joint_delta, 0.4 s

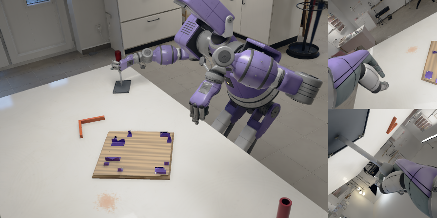R joints -11 37 49 107 -68 13 25, 392 -619 148, 64 -77 3, 76 64 -11, 0, tips 35 64 102, 20 40 65, 5 40 65, -10 38 58. L joints 153 78 -93 120 79 -90 55, 471 331 319, 0 0 -100, -97 -25 0, 5, tips 15 -32 124, 15 -62 125, 7 -44 74, -10 -41 66. Torso joints 353. Base. Camera 1052 1083 983, -43 -72 -55, -84 54 -6

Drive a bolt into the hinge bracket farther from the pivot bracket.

R265612470593649112493500t500500500i500507494m500508495r499507495 L503499502499502497499500t500501500m500500500r500500500 T498 B500500500
